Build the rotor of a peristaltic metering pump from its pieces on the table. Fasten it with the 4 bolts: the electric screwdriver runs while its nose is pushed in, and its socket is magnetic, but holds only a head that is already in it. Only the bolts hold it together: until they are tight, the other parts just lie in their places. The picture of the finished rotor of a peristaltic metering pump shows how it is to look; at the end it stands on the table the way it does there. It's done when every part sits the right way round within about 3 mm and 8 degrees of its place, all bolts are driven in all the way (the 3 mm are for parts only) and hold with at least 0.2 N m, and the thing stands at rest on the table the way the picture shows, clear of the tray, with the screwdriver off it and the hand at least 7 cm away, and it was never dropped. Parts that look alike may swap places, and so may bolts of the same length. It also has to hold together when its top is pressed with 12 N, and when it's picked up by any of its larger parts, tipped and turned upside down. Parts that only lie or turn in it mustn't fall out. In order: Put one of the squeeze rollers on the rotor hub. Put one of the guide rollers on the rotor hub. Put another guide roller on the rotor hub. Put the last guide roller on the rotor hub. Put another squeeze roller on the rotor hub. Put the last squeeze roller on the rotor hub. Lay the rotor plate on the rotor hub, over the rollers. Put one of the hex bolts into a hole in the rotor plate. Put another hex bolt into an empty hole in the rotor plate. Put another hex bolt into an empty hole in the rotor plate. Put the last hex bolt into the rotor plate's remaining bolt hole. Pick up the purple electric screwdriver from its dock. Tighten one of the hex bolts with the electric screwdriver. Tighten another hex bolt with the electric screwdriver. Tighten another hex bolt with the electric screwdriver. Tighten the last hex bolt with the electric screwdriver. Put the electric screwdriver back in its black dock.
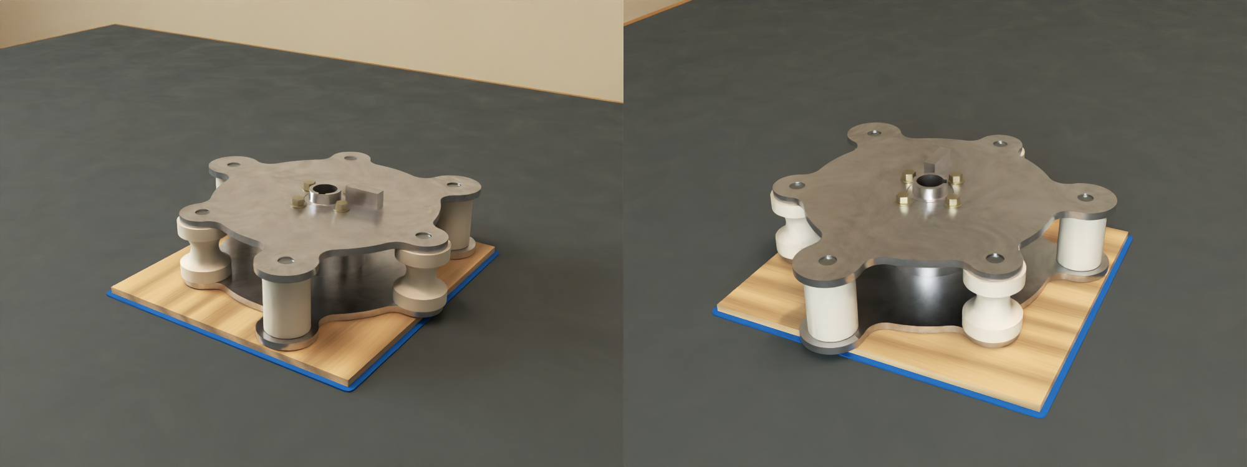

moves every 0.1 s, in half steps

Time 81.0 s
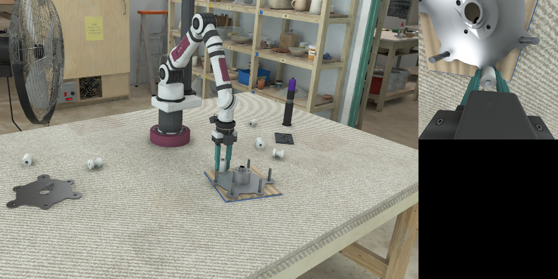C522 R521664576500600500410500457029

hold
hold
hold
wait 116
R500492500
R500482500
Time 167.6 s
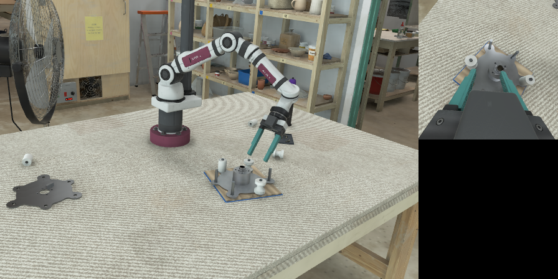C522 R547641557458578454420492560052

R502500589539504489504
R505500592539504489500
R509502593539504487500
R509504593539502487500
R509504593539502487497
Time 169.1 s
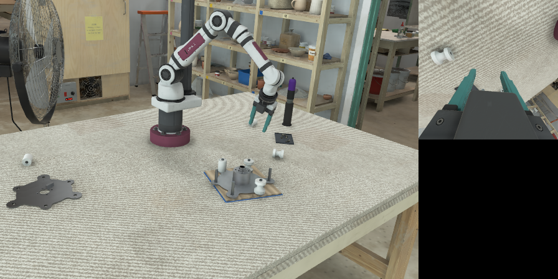C522 R557640632493589545417470546053

R524490582536512484500
R527490579534514483504
R528490573532518484500
R530490567532520484500
R533490560532522484497
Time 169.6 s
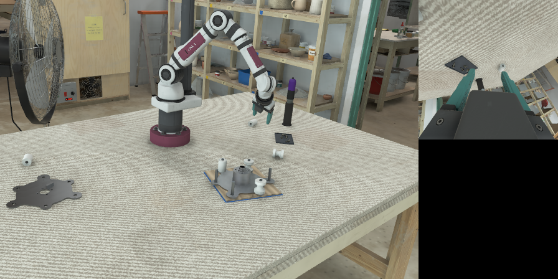C522 R565637653512573568418468548057

R536492550527524485500
R540492541524526483500
R544494530521528485500
R544496519518530486500
R544498508515534484500
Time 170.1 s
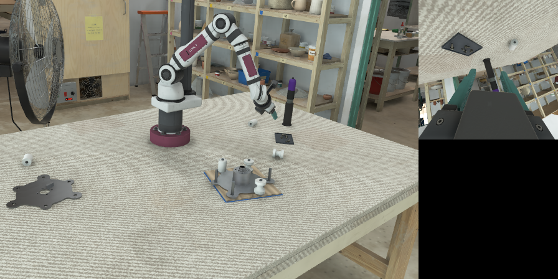C522 R576635663537555575427467560054

R543500500512536485500
R542504491507536488500
R540506481502536488500
R535506471500538489500
R532506463497538492500
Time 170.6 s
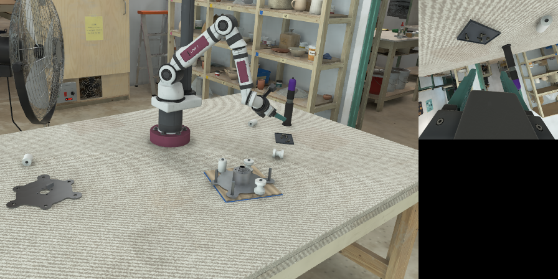C522 R587635659565545561445471579054

R526506456494538493500
R519508452493538495500
R514510447491538496500
R508510441487538499500
R500510438487538501500
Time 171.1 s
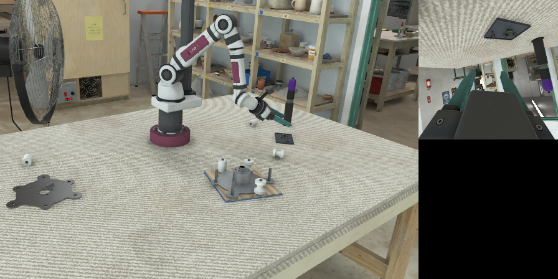C522 R592637646582545534473479594054

R493512435486538503500
R485514434483536504504
R478516436484534507500
R471520437483534511500
R464526439484534513497
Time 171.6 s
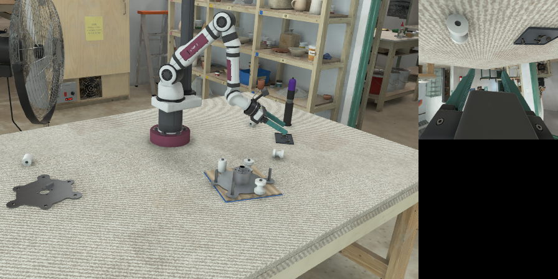C522 R588640630586551504501490599058

R459534445485530516500
R460538454488526515500
R465536467492520514500
R474530479496512511500
R483522489497508507500
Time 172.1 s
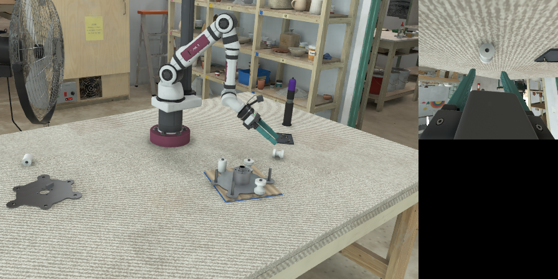C522 R578650618577560481523501597055

hold
hold
R500500500499500502504
hold
hold
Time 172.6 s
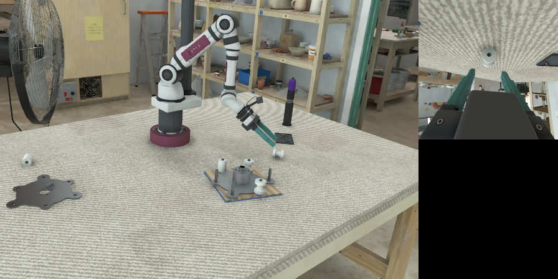C522 R577651617576562479525503597057

R500500500500500500497
hold
hold
R500500500500500500507
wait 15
R500504500
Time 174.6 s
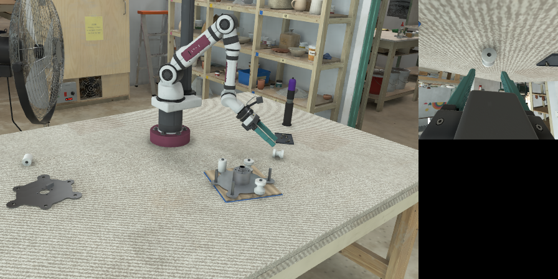C522 R577651617576562479525503597056

R501510498
R503518497
R506528496
R508536497500498500500
R508536497
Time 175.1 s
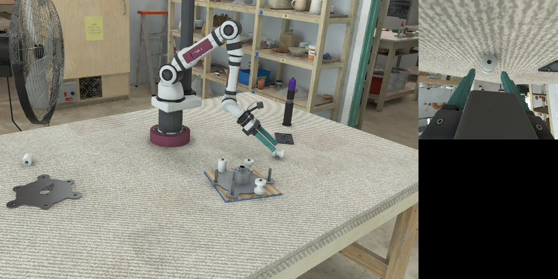C522 R578657617576562479525503597056

R505532498
R503528499
R503522499
R503514499
R503508499
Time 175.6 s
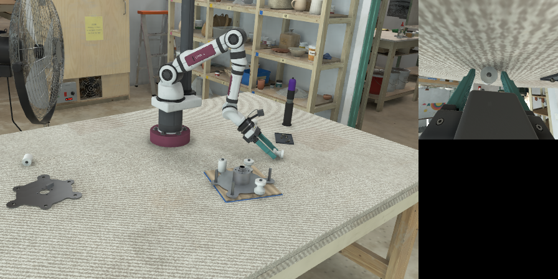C522 R579664616576562479524503597056

hold
hold
R500500500500500500470
hold
hold
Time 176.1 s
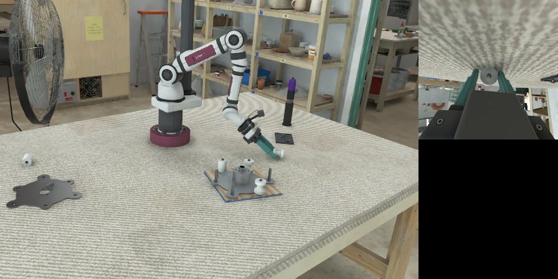C522 R579664616576562479524503597036

hold
hold
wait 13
R500496500
R500488500
R499478497502500501500
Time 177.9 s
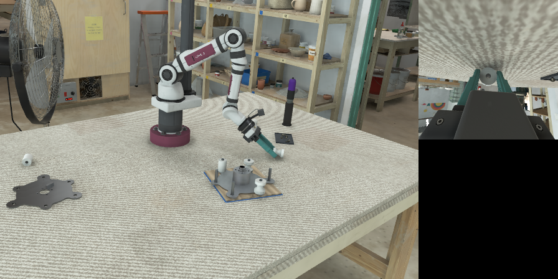C522 R579662616576562480524503597035

R497464490505502504500
R493454480508506507500
R488448470513512511500
R485450460518514515500
R482456452523516518500
